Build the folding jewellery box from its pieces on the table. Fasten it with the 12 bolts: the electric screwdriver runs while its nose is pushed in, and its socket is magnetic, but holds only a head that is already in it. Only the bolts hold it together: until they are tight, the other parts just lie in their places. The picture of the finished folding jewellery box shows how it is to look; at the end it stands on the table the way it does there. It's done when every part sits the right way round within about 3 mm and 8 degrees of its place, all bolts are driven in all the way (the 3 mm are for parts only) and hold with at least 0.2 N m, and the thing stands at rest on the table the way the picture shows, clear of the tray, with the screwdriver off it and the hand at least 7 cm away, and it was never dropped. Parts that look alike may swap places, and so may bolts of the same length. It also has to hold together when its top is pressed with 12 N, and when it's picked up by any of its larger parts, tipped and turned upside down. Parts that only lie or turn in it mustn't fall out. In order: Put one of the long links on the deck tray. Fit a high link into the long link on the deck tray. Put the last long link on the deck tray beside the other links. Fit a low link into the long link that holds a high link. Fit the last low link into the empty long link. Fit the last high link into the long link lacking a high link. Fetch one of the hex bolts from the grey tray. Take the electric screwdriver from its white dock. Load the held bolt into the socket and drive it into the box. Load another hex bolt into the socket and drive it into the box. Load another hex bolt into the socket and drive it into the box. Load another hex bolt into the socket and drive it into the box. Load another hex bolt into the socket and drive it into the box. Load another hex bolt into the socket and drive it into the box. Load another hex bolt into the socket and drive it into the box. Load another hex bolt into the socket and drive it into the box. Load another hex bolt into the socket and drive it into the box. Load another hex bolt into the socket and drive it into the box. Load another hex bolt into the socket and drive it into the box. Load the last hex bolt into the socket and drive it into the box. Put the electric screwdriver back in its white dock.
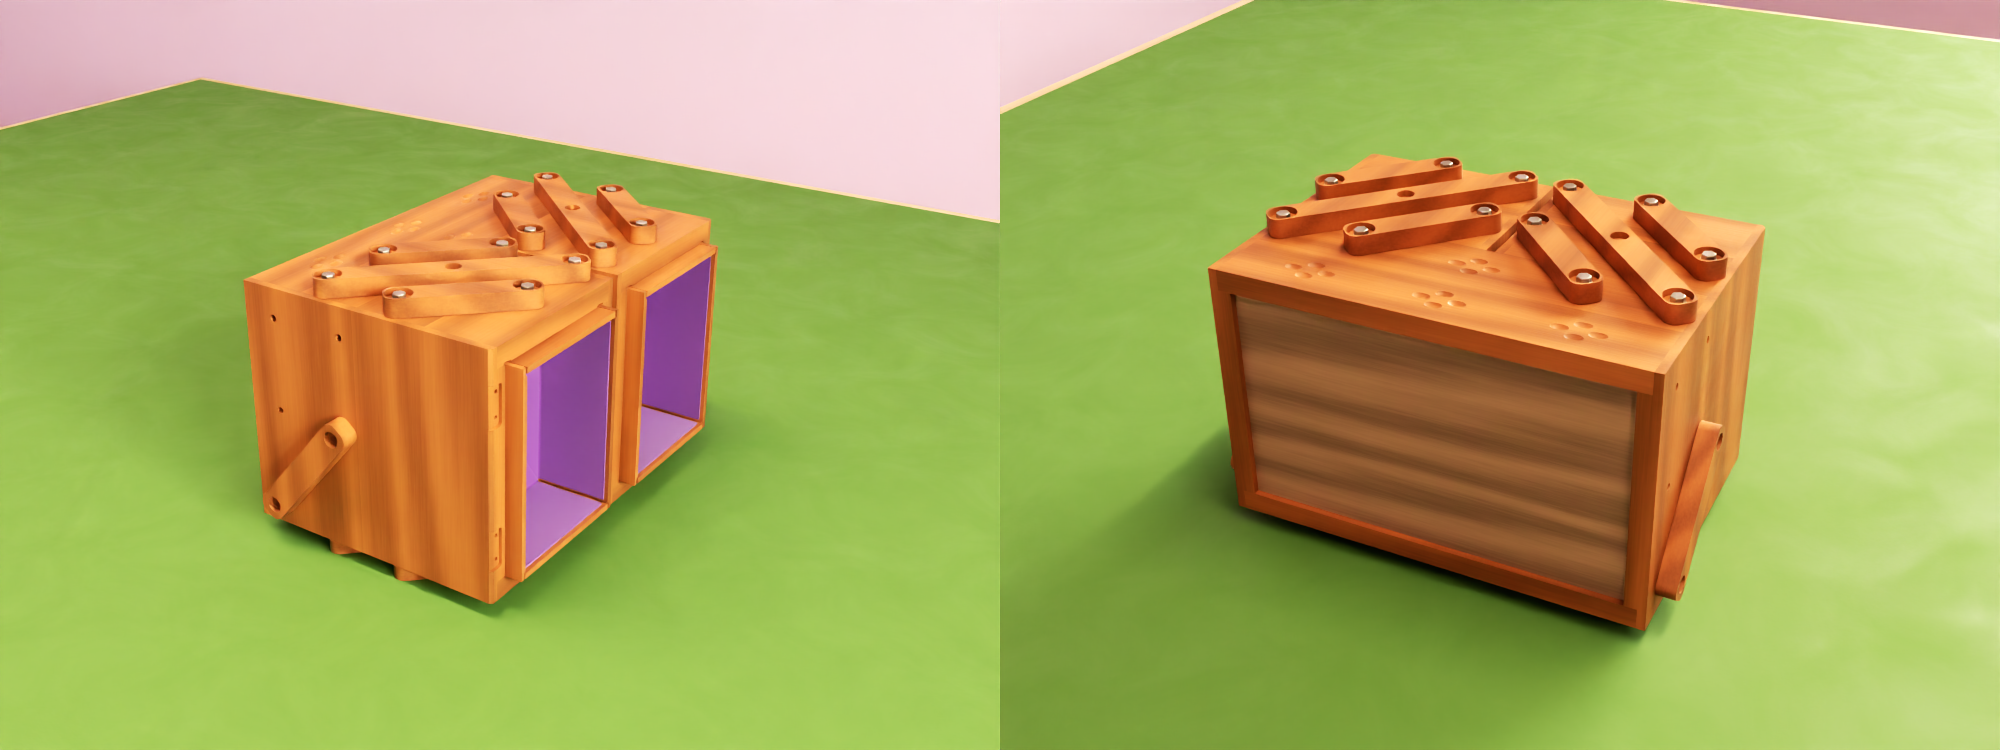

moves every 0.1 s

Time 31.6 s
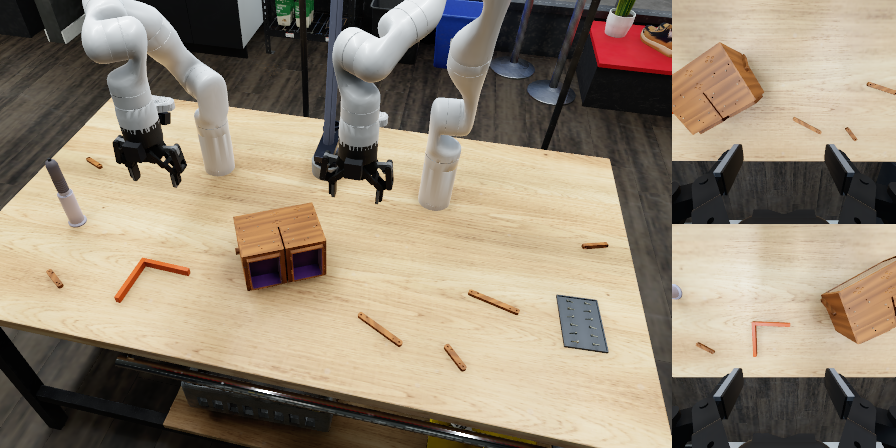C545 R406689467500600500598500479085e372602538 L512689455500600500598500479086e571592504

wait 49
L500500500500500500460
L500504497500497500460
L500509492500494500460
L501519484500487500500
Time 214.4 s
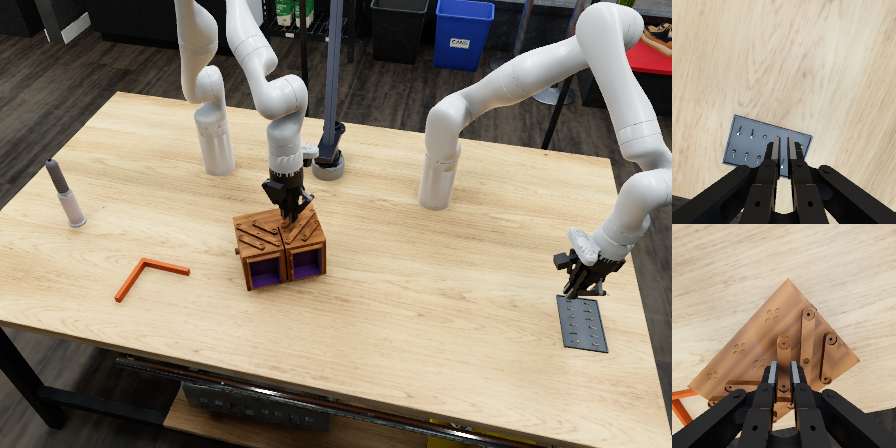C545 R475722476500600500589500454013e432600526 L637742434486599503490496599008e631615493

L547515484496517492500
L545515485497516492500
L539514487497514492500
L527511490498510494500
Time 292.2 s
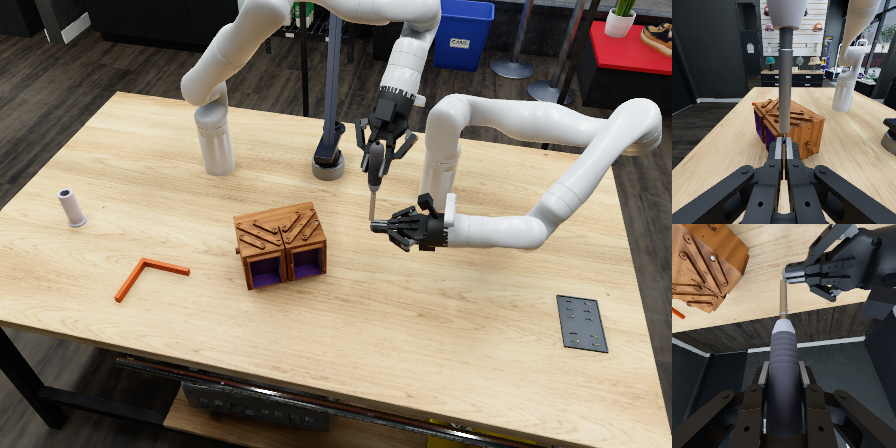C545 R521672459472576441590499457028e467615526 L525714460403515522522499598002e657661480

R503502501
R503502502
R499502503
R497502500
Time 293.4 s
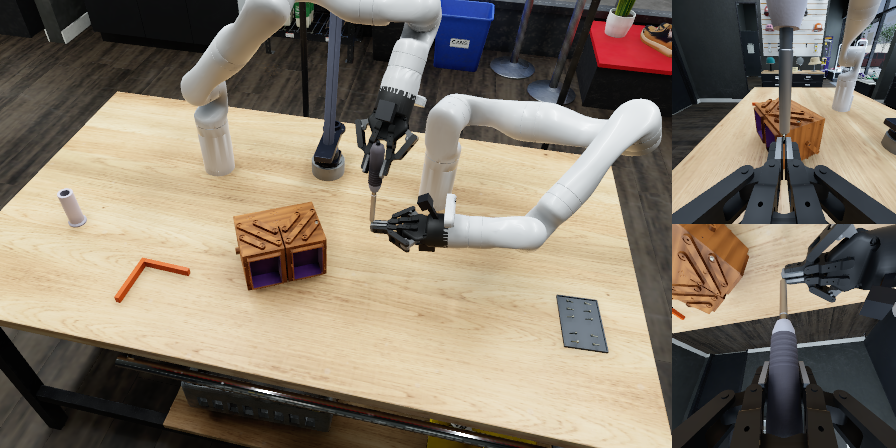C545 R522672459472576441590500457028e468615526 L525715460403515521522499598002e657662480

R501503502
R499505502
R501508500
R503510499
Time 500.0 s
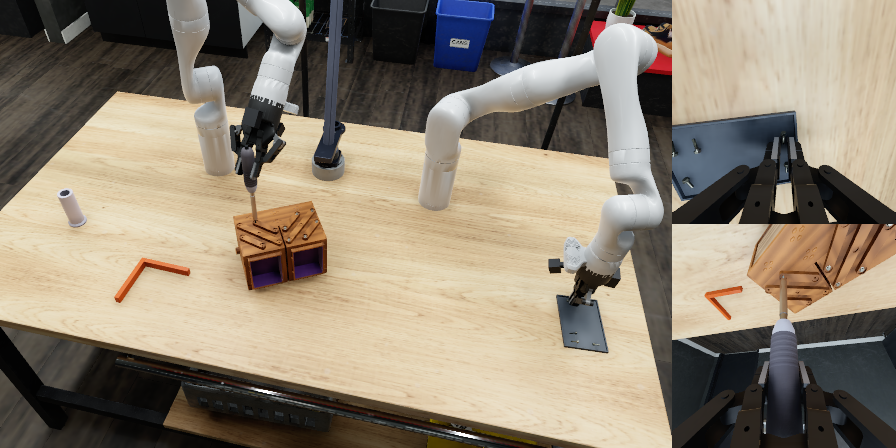C545 R454687475472575441590500457028e417589555 L646759444502599510525490596009e642625492

L499503499496500501500
R500500500 L499503497493500501500
R499500501 L499503496492500501500
L498502495494500501500
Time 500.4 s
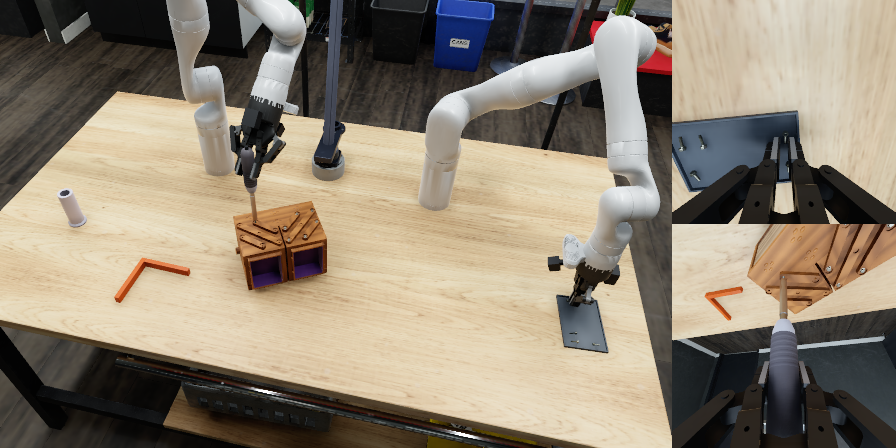C545 R454688475472575441590500457028e417589555 L646760443501600502525498597008e643623497

R499499499 L498503494496500501500
R500500498 L499501498
R501501499 L500500500
R501501501 L500500502
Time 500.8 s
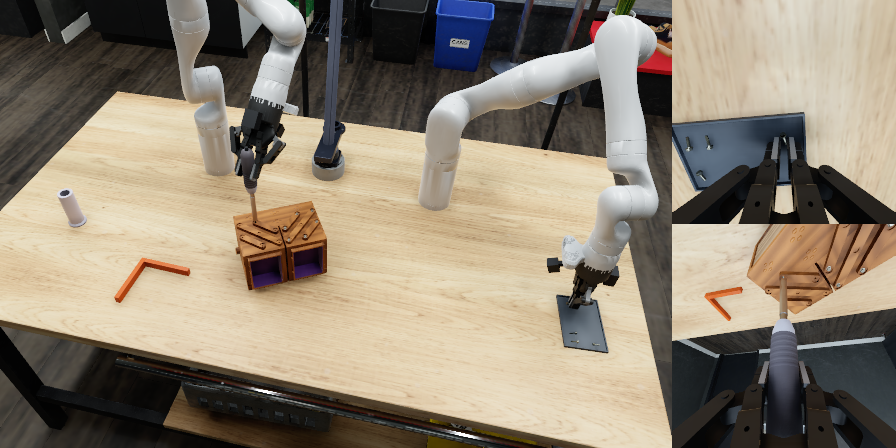C545 R454688475472576441590500456028e417589555 L645760443500600500525500597008e643624498

L501501503
R500501501 L501502502
hold
hold
R500499500
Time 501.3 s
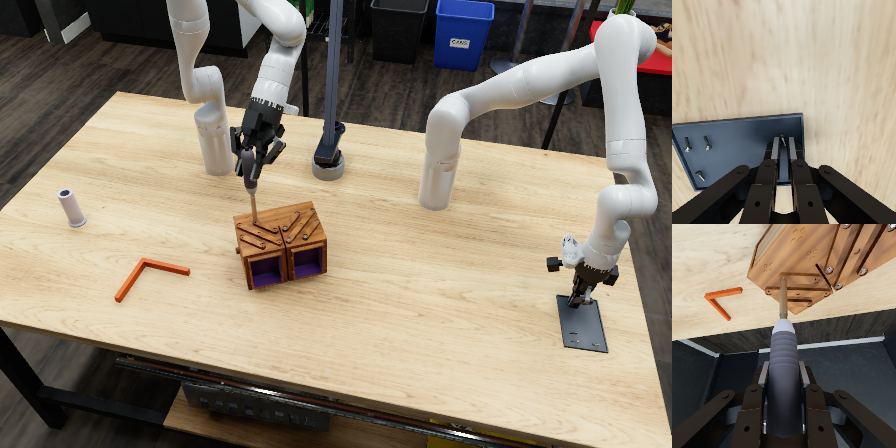C545 R454689475472575441590500457028e417589555 L645760443500600499525501597008e643623498

hold
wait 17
L501502501501500500497
hold
L501502501500500500497
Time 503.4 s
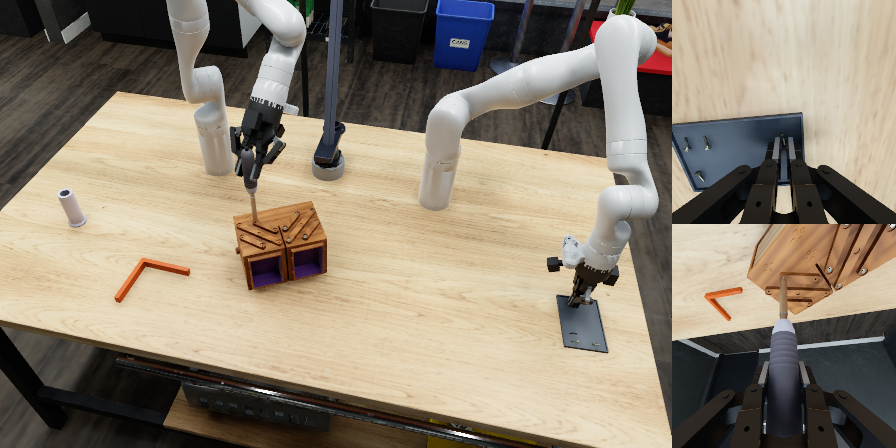C545 R454689475472575441590500456028e417589555 L645760443500600500525500597002e643624498

hold
R500500500 L500499501
R500503500
R500506500 L500502500
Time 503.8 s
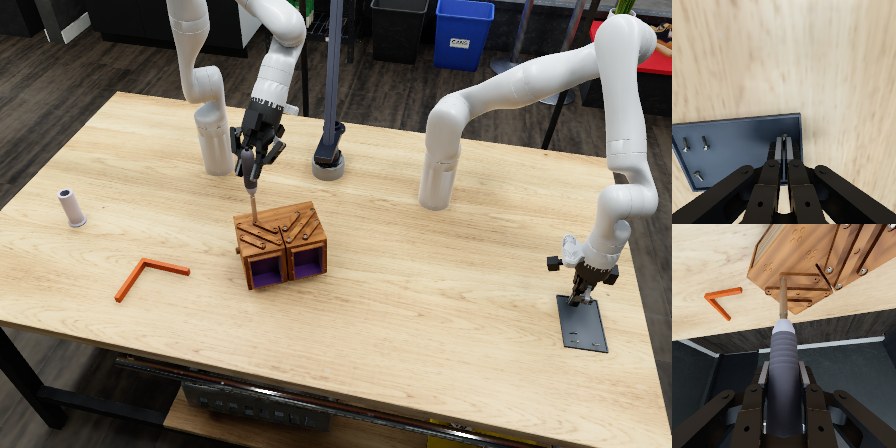C545 R454689475472575441590500456028e417589555 L645760444500600500525500597002e643623498

R501506500
R500507500
R500507500
R500507500 L500501500
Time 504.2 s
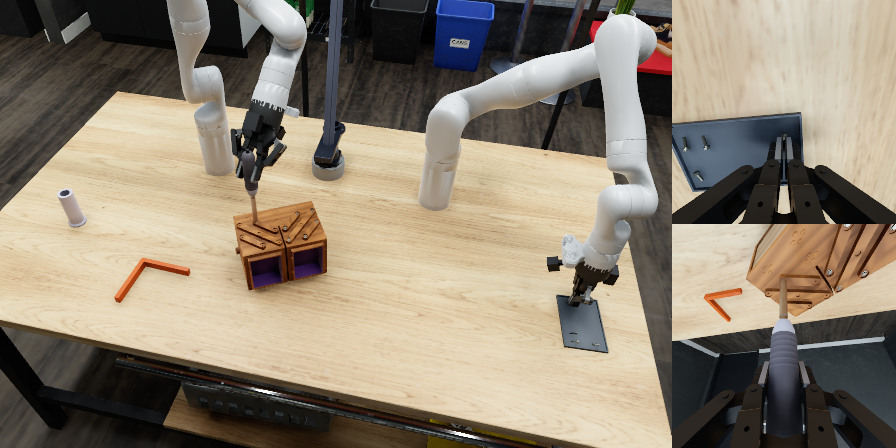C545 R454690475471575441590500456028e418589554 L645760443500600500525500597002e643623498

L500495500
R499506500 L498486500500500501500
L493471500501500504500
R499507500500500499500 L486460501502500508500
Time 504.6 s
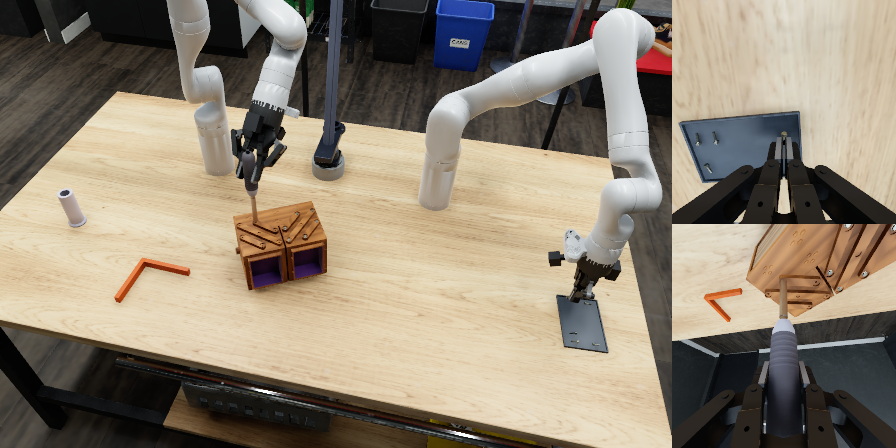C545 R454690475471575441590500457028e418589553 L644754444498600500525500597002e643621501

L480454503503500513500
L476453504504500516500
L472454504505500518500
R500507501 L466456504505500519500
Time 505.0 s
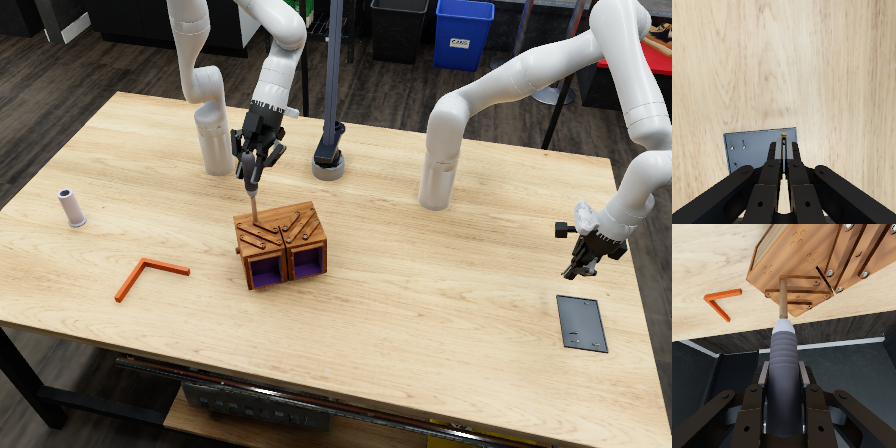C545 R454690475471575441590500457028e418589553 L634733445477597505525501597002e643618509

L460463506505500519500
L455471507505500520500e511510502
R500507500 L451478506505500520500
L449482507505500520500
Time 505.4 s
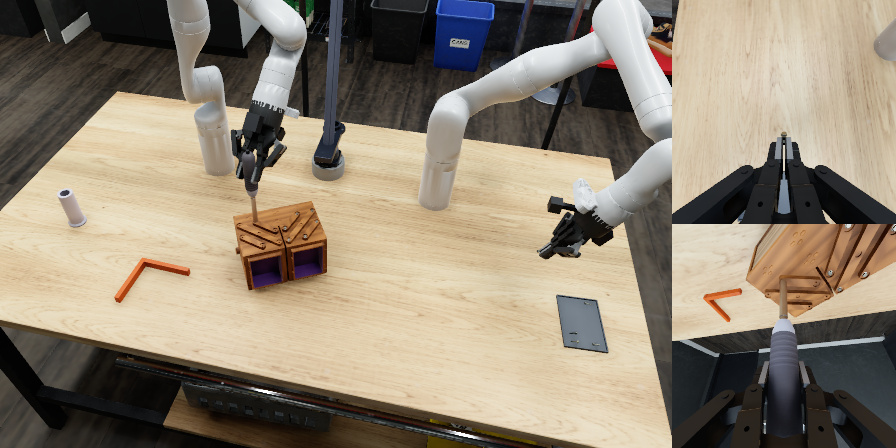C545 R454691475471575440590500457028e418589553 L615720447451587510524502597002e646620511

R499508500 L445485508505500520500
L445490509505500519500
L444494509505500518500
L444497509505499518500
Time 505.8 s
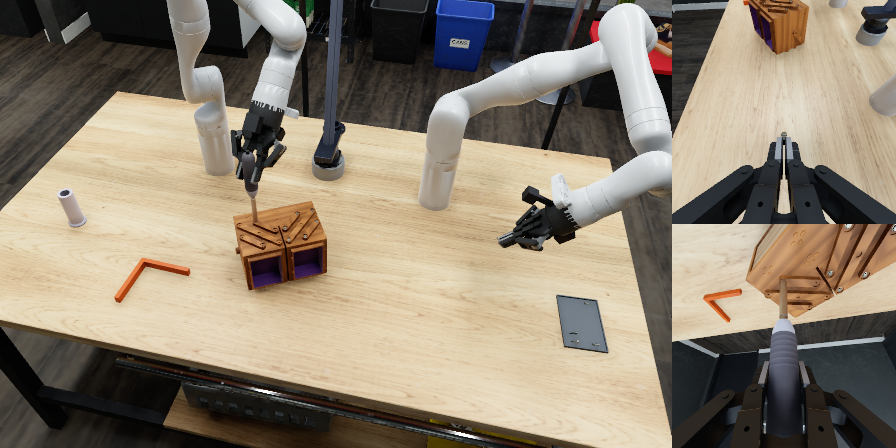C545 R454691475472575441590500457028e418589553 L592715450430570516524502597002e650625509

R500508500 L445499508505499518500
L446500508505500518500
L445500508505500518500
R500508501 L445499507504499517500
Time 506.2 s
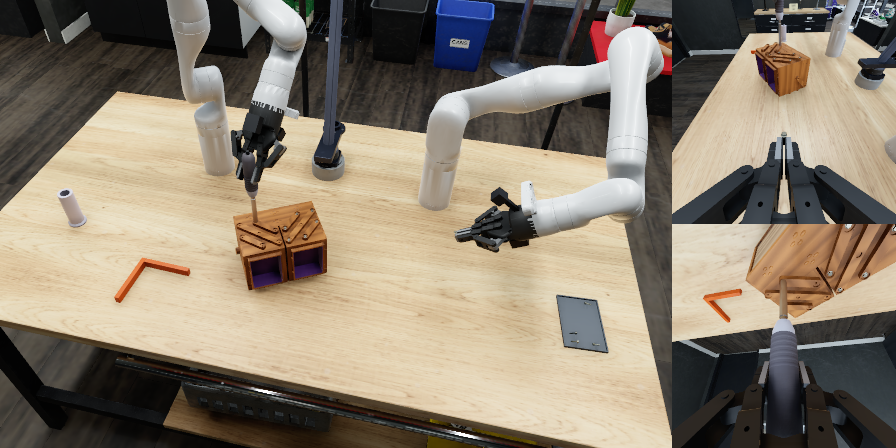C545 R454691475471575441590500457028e418589553 L568714453415548520523501597002e656636503

L445498506504499517500
L445498506505499517500
R500508500 L445499508505499516500
L447500510504499514500
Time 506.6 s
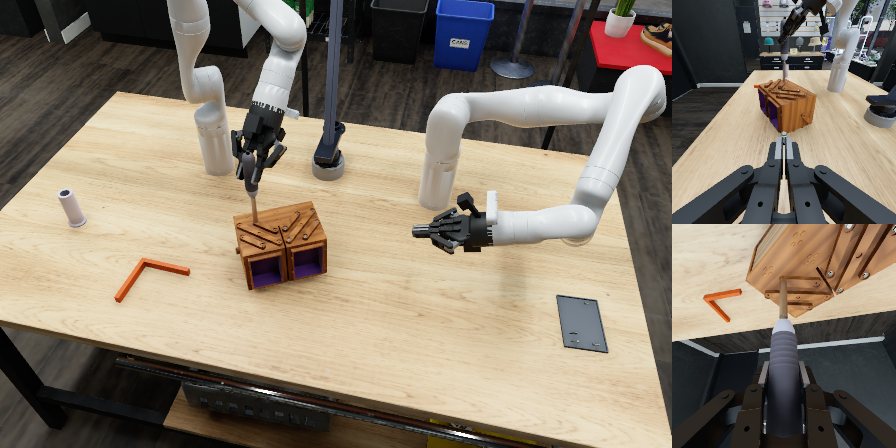C545 R454691475471575440590500457028e418589553 L545713456406525522522500598002e661652492

L451501510503499511500
L457502509502499507500
L469503507
L481503505
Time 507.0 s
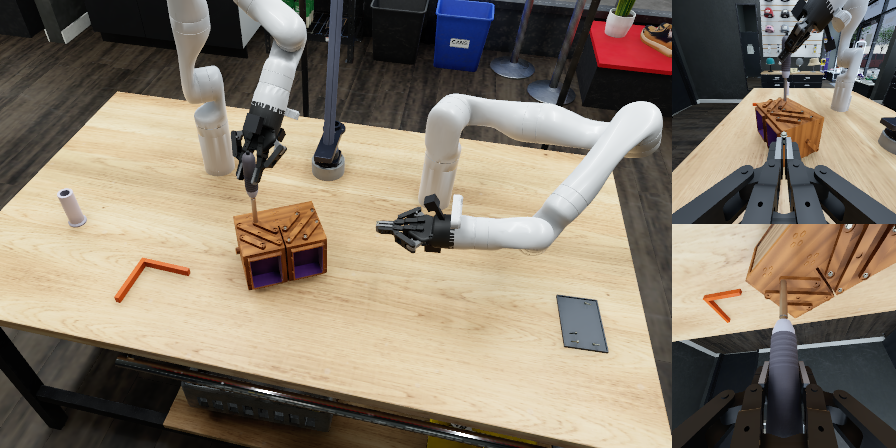C545 R454691475471575440590500457028e418589553 L527714459403514522522499598002e660665482

L491502502
L497501501
hold
hold
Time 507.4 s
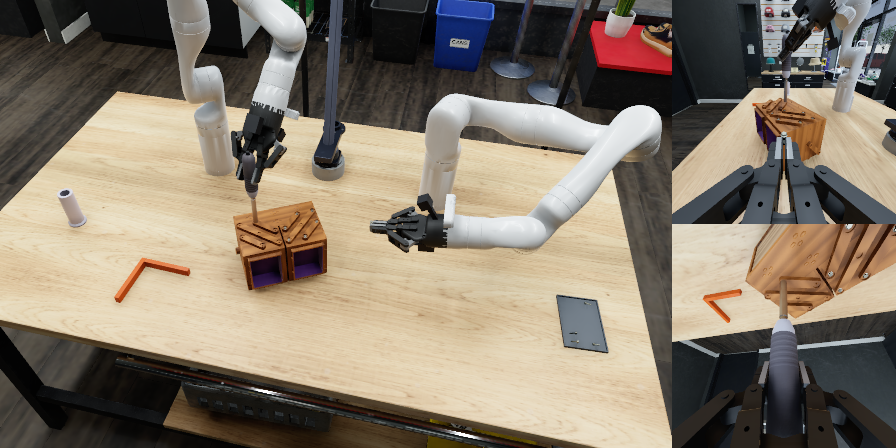C545 R454691475471575440590500457028e418589553 L524714460403514521521499598002e659666481

hold
hold
hold
hold
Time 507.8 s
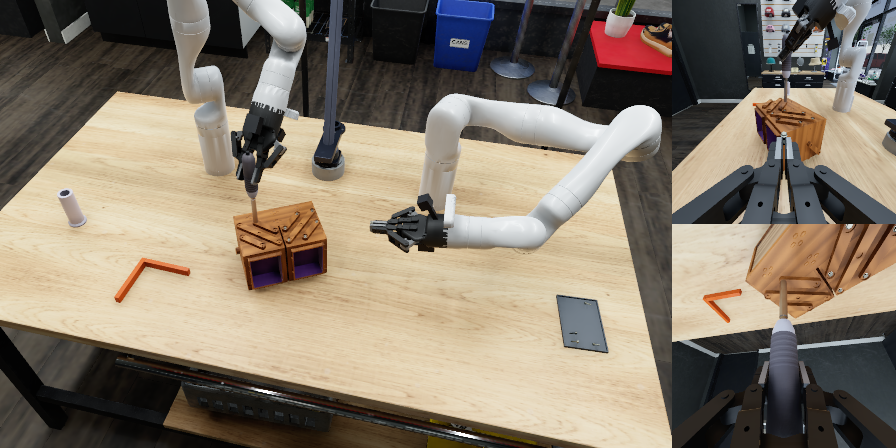C545 R454691475471575440590500457028e418589553 L524715460403514521521499598002e659666481

hold
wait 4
R500502500
R500495500
R503481499
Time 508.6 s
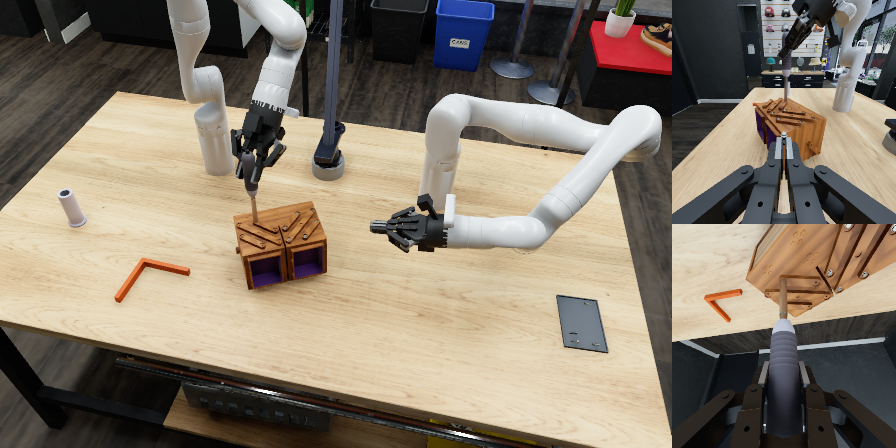C545 R454690475471576441590500456028e418589554 L524715460403514521521499598002e659666481

R509467497
R525464493
R538478490
R548486489
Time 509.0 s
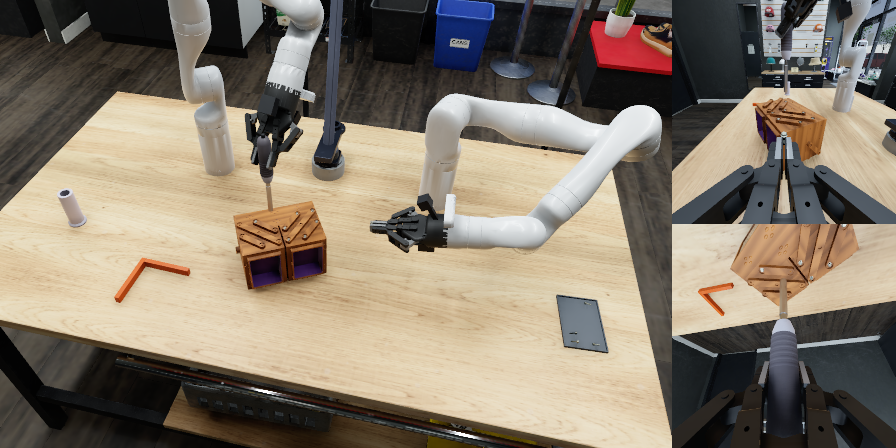C545 R466678472472576441590499457028e420589551 L524715460403514521521499598002e659666481

R550489488
R550490487
R549490487
R549489488
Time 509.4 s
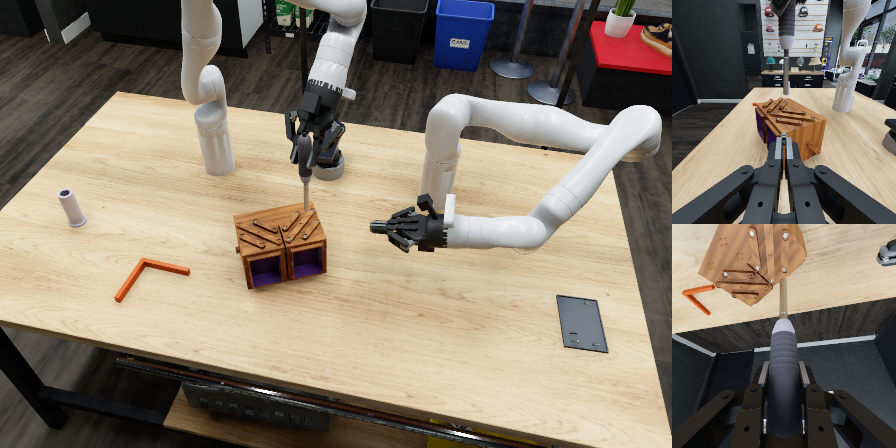C545 R488673467472576441590500456028e434596536 L524715460403514521521499598002e659666481

R549490489
R549491489
R549491488
R547492488
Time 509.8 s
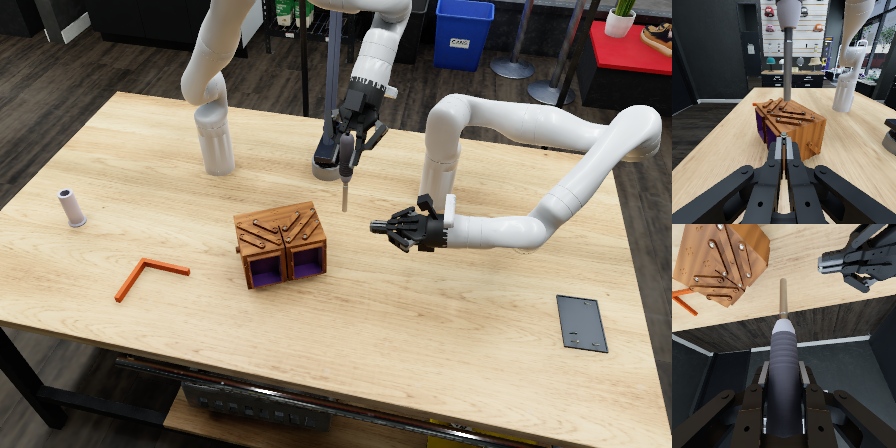C545 R509669462472576442590500456028e453606528 L524715460403514521521499598002e659666481

R543495487
R532498490
R520500493
R511500497
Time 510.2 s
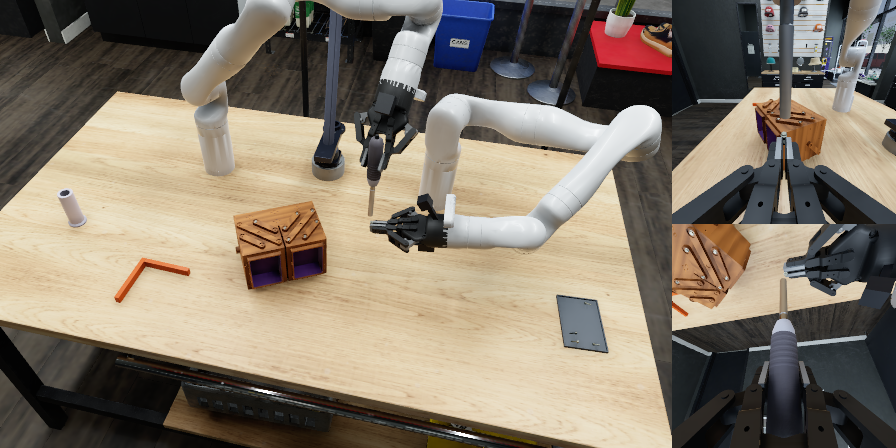C545 R521668459471576441590500456028e468616526 L524715460403514521521499598002e659666481

R504500499
hold
hold
hold
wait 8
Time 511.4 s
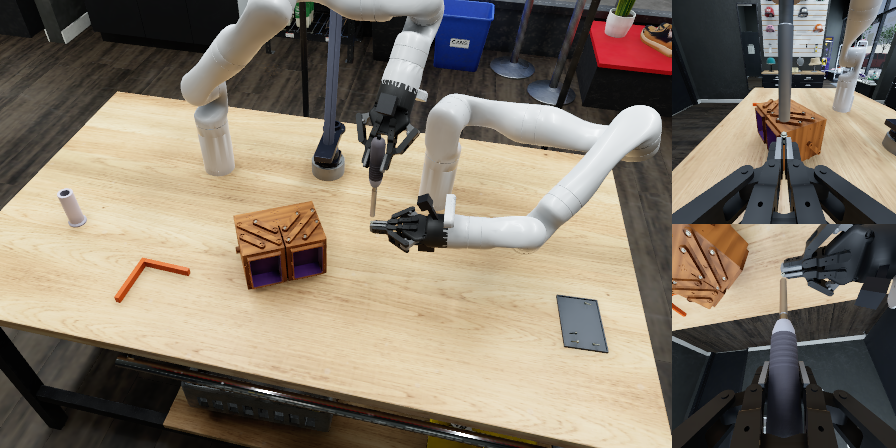C545 R522669459472576441590499456028e468616526 L524715460403514521521499598002e659666481

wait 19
R500502500
R499504500
R499506500
R500505500
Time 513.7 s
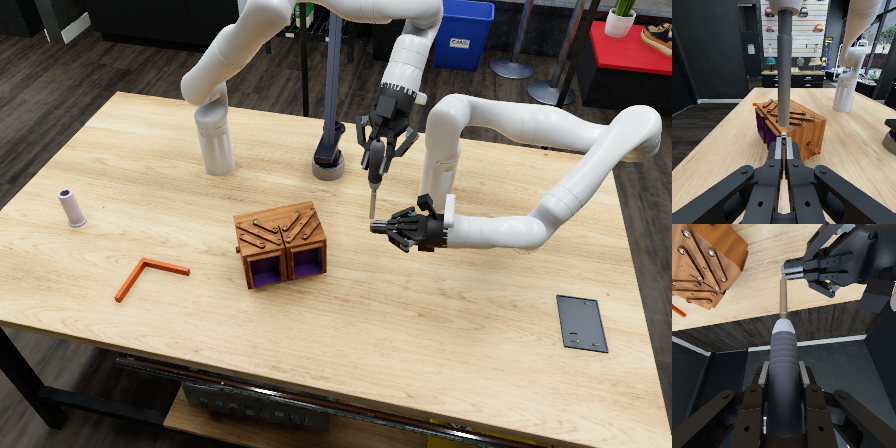C545 R522670459472575441590499456028e468616526 L524715460403514521521499598002e659666481

R500505501
R500504501
R500503500
hold
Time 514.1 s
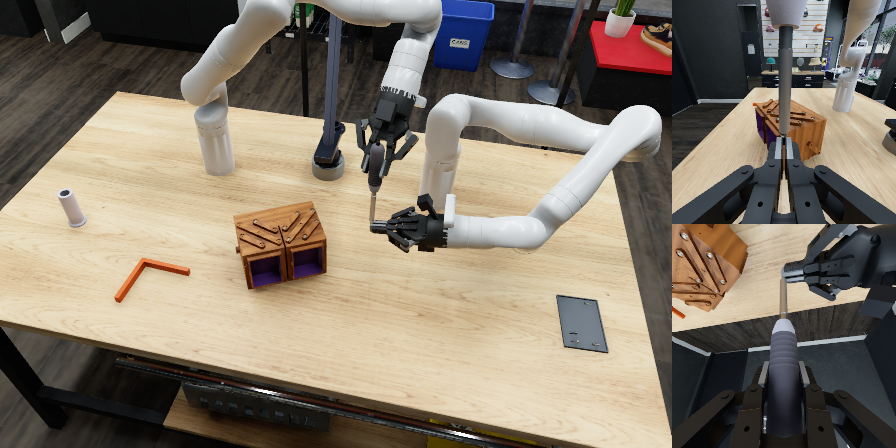C545 R522672459472575441590499456028e468616525 L524715460403514521521499598002e659666481

R499501499
R500501499
R502501500
R503501501
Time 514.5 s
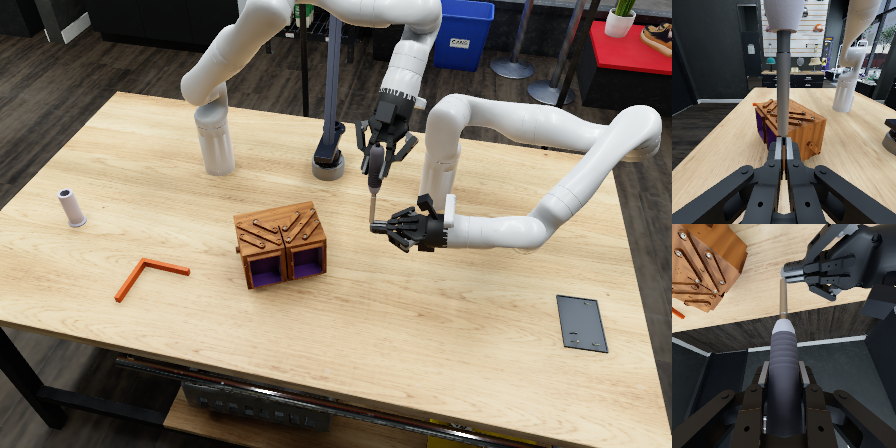C545 R522673458472575441590499456028e468616525 L524715460403514521521499598002e659666481

R500501502
R497501501 L500499500
R498501498
R501501497
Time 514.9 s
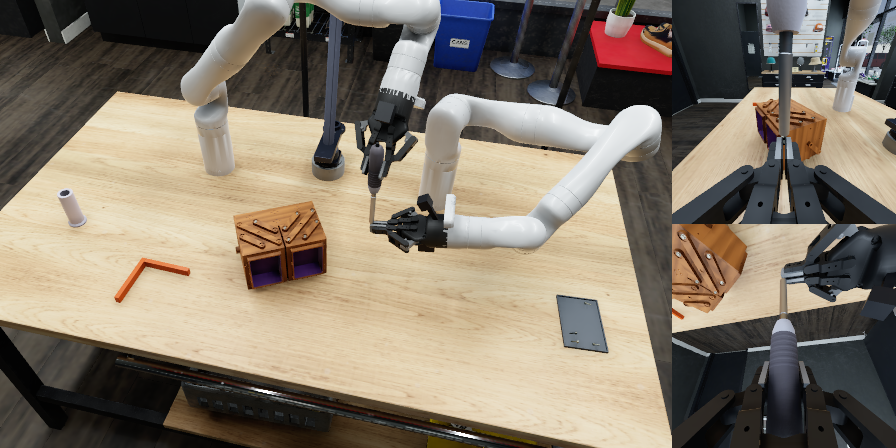C545 R522673459472576441590499457028e467616525 L524715460403514521521499598002e659666481

R502501501
R501502504
R499502501
R498502497
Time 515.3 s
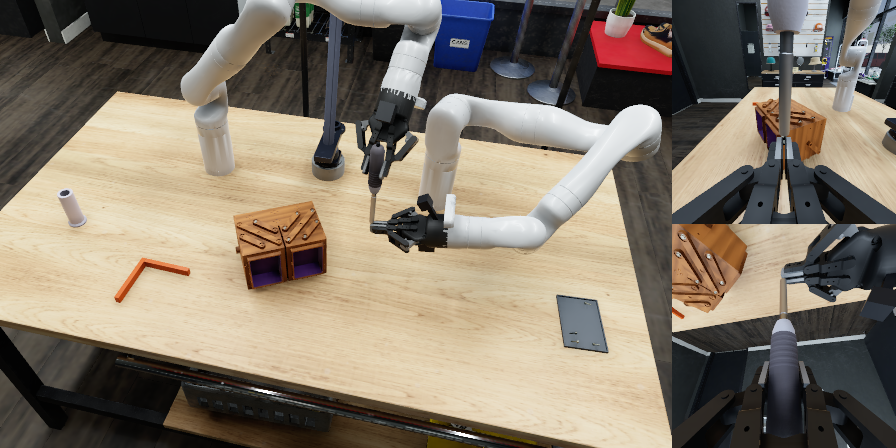C545 R522673459472575440590499457028e468616526 L525715460403515521521499598002e659666481

R500502498
R503502500
R501502502
R498503501e495499497
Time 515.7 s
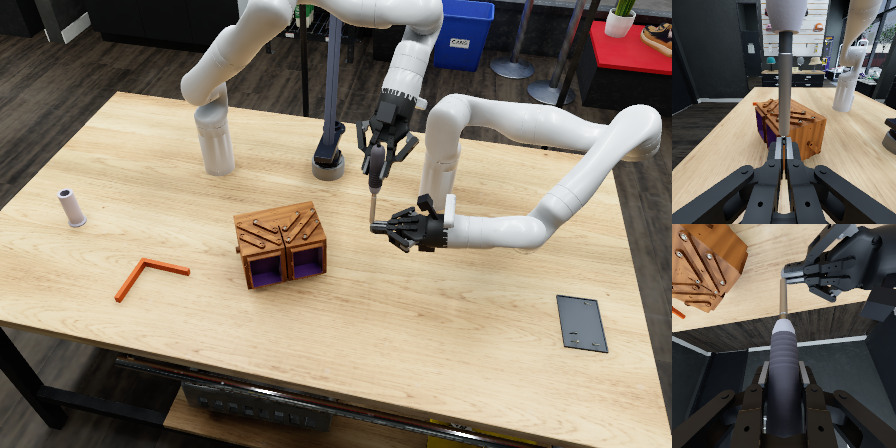C545 R522673459471575441590500456028e468616525 L525715460403515521521499598002e659666481

R499506500
R502509499
R503511499
R503511500
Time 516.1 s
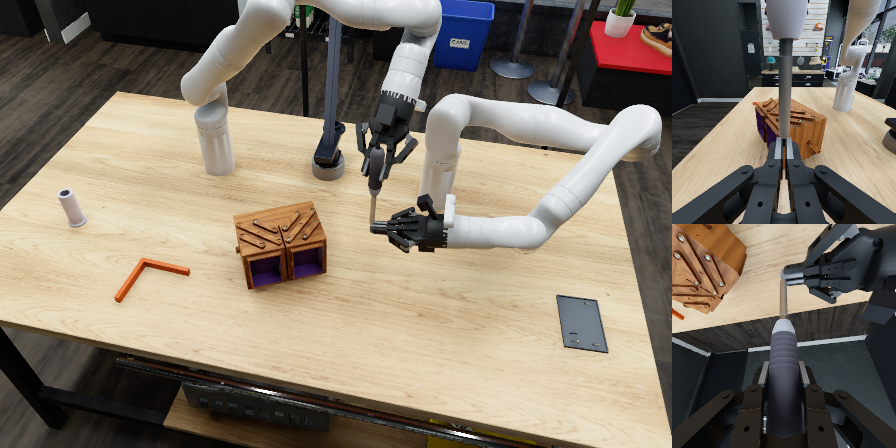C545 R522675459471575441590500456028e468617524 L525715460403515521521499598002e659666481

hold
R502504500
R502501500
R501499500 L499498501500500501500
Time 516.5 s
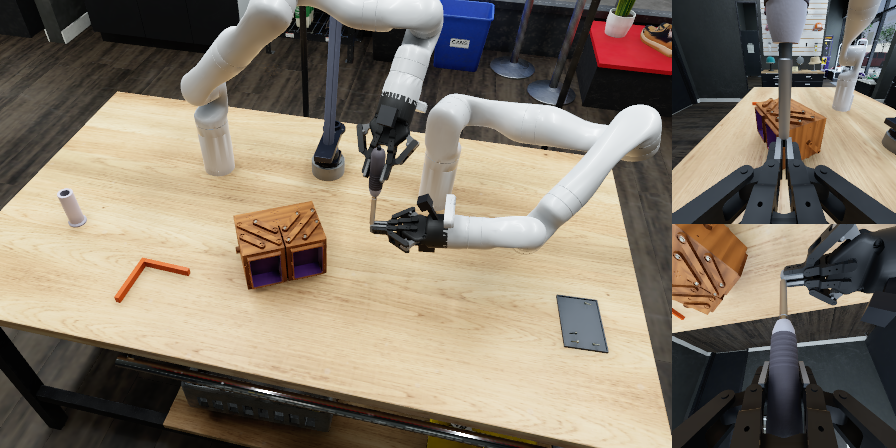C545 R522675459472576441590500456028e468617524 L525715460403515521521499598003e659666481

R501497500 L500498500
hold
R500500500
hold
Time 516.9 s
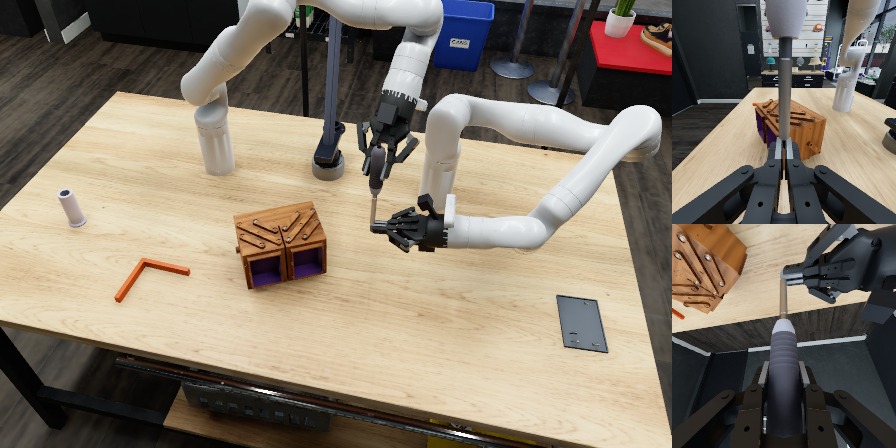C545 R522674459472575441590500456028e468617525 L525715460403514521521499598002e659666481

hold
hold
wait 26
L499500500500500500503
hold
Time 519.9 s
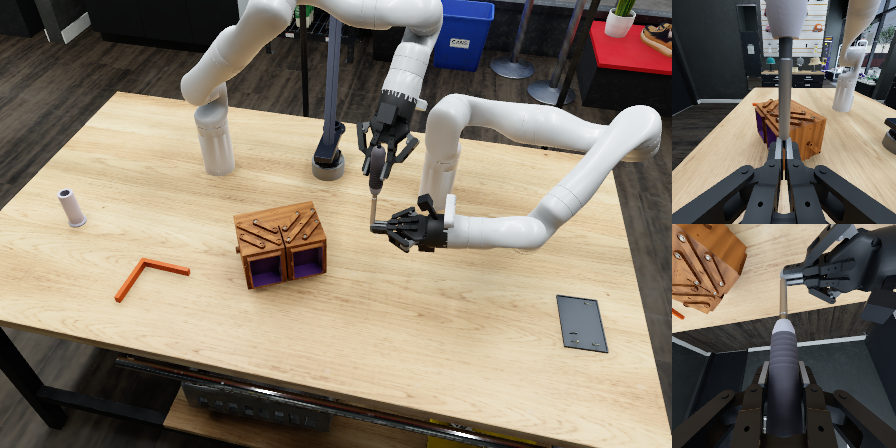C545 R522674459472575441590500456028e468617525 L525715460403514521521499598002e659666481

hold
hold
R500499499 L501499500
R496494500 L506499499
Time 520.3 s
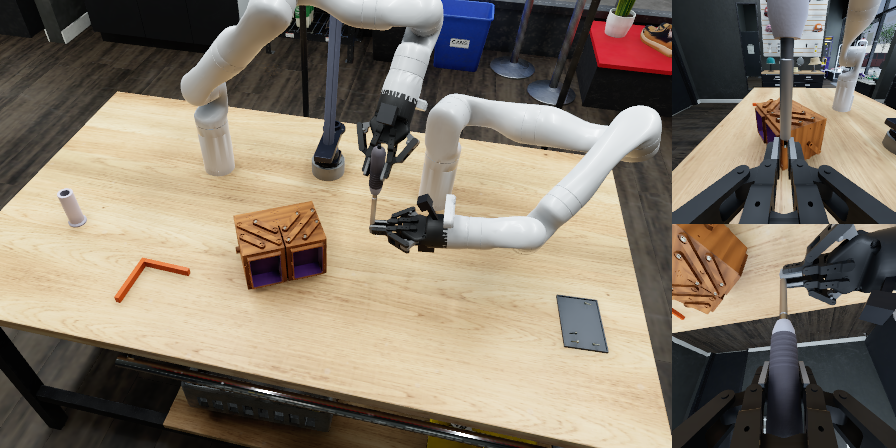C545 R522674459472576441590500457028e469617524 L525715460403514521522499598008e659666481

R489490501 L514499497
R475492504 L527500493500500497500
R462499507 L539502491499500494500
R453506509 L546508491498500490500
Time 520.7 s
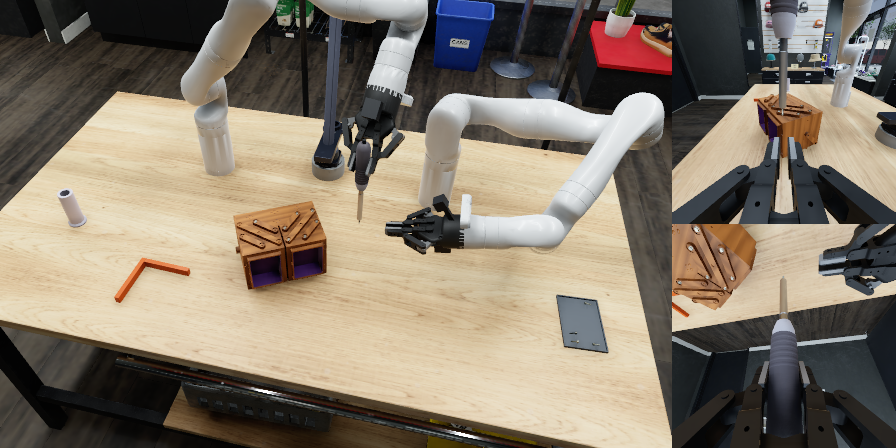C545 R512672460472575440590499457028e458609526 L535714458404518521521499598008e661660488

R450508510 L549514492498500486500
R449508511 L551515492498500484500
R448508511 L552515493497500484500
R447509509 L552514493497500484500
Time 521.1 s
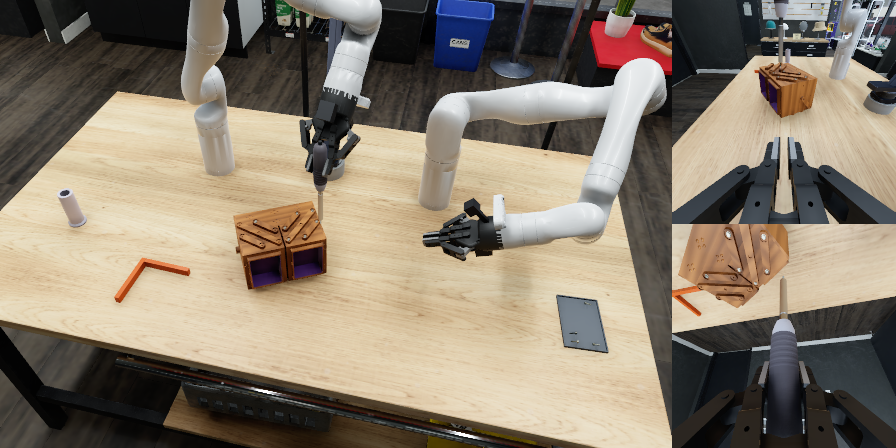C545 R490677464472575440590499457028e439598533 L557720455410539519520498598008e660646497

R449509509 L552513492497500483500
R452510509 L552512492497500483500
R458510508 L552513493498500483500
R472511506 L553513493498500483500
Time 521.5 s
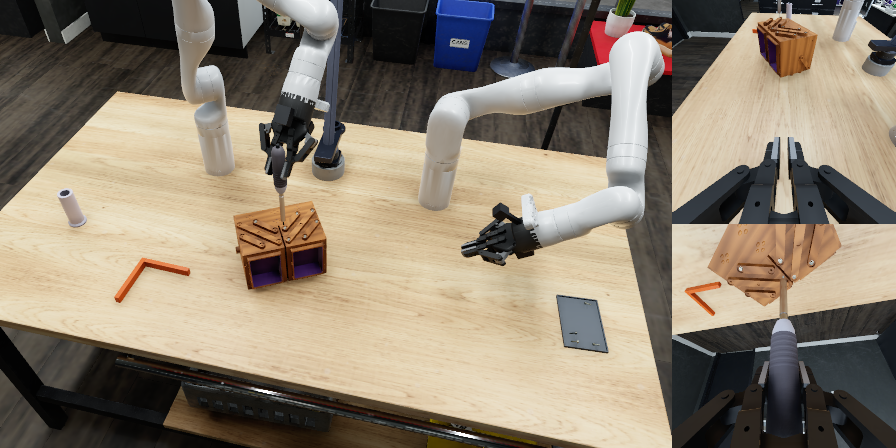C545 R469681467472575440590499457028e425592543 L579726452422560516518497598008e656635503

R487511503 L552512493497500483500
R496507501 L553513492497500483500
L554515492497500483500
L553515491497500483500
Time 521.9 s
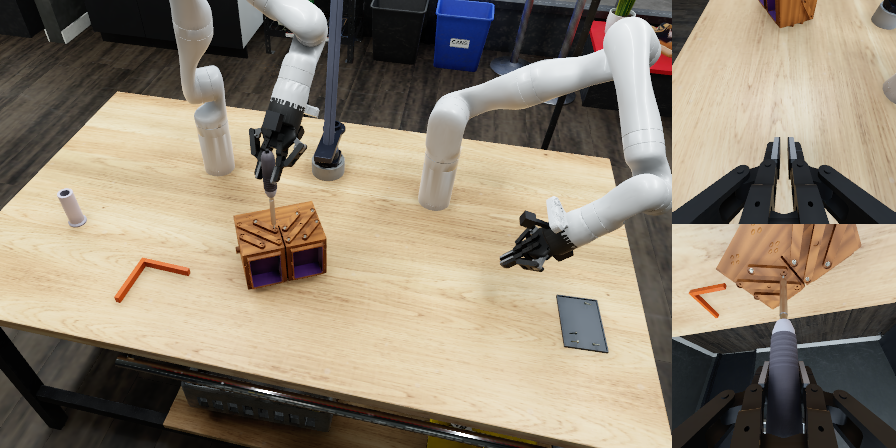C545 R466685468472575441590499456028e423591545 L602731449438578513517497598008e652629506

L552514491496500483500
L551514492496500483500
L552513494496500483500
L551512494496500483500
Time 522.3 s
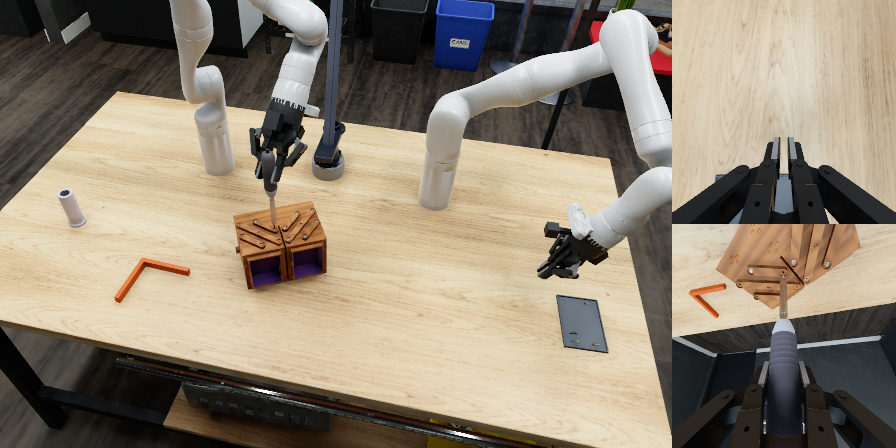C545 R466685468472575441590499457028e423591545 L624738446459591509516498599008e649625506

L552511494496500483500
L552511492496500483500
L552513492497500483500
L547517493496500483500
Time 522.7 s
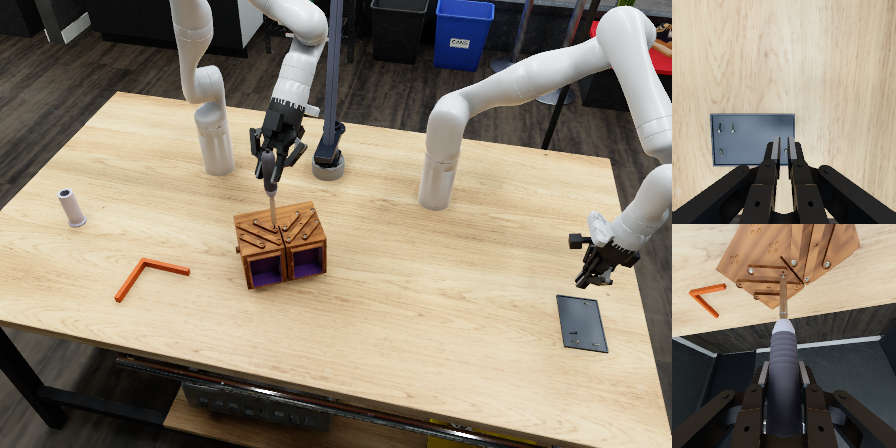C545 R466685468472575441590499457028e423591545 L647743444481598504516499599008e646623505

L539521495496500484500
L523520497497500488500
L508516498498500492500
L502509499
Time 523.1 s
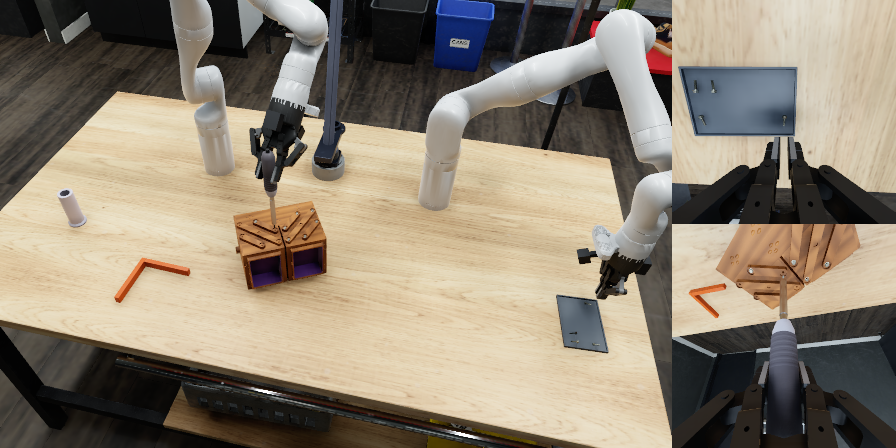C545 R466685468472575441590499457028e423591545 L658751443498600500515500599008e645623502

hold
hold
hold
hold
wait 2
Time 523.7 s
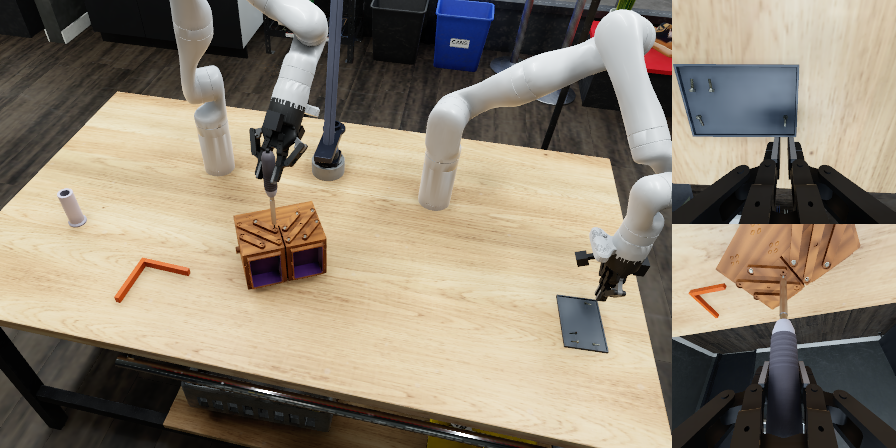C545 R466685468472575441590499457028e423591545 L658752442500600500515500599008e644622502

hold
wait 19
R500501500 L498504501503501499500
R500504501 L495509501507503498500
R500506502 L494514500508503499500
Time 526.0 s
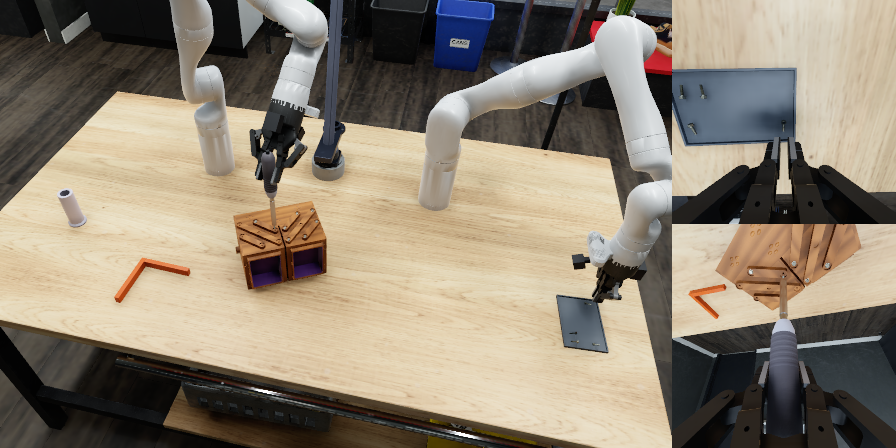C545 R466686468472576441590499456028e424591544 L657754442501600506518494598008e643624498

R500505501 L497515500506502499500
R500503500 L498513501
L498508499
R500500500 L500505501
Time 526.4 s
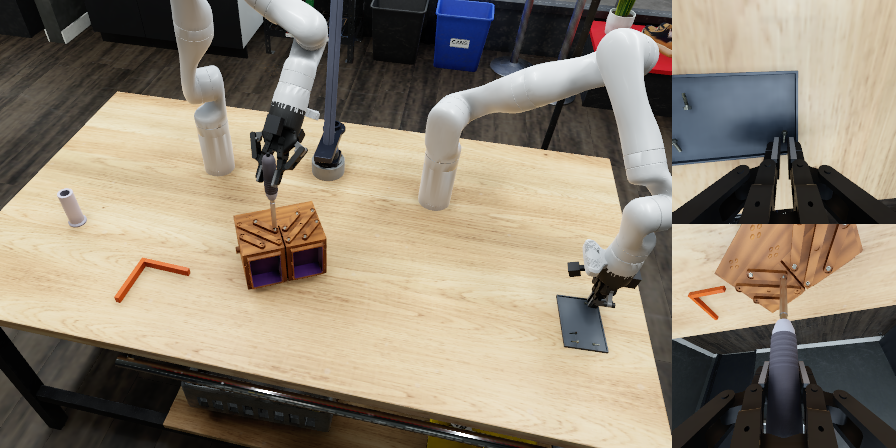C545 R466687469472575441590499457028e424592544 L656759443502599510519490598008e644627492

R500500500 L500503501
L500502499497500501500
R501500501 L499502498494500501500
R500500501 L499502497493500501500
